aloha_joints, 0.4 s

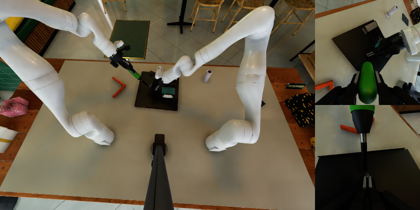R joints -3 59 -54 116 -64 -13 124, 427 69 56, 11 62 -78, 98 -17 0, 2. L joints -32 33 -38 106 -19 54 47, 443 198 191, -10 -57 -82, -58 -64 51, 31. Camera -98 3 805, 45 2 -89, 5 -100 0
[-0.561, 0.569, -0.665, 1.850, -0.334, 0.948, 0.829, 0.36, -0.051, 1.036, -0.944, 2.024, -1.116, -0.235, 2.156, 0.02]

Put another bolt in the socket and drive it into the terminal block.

[-0.563, 0.570, -0.666, 1.849, -0.335, 0.950, 0.830, 0.25, -0.044, 1.035, -0.948, 2.024, -1.115, -0.242, 2.148, 0.00]
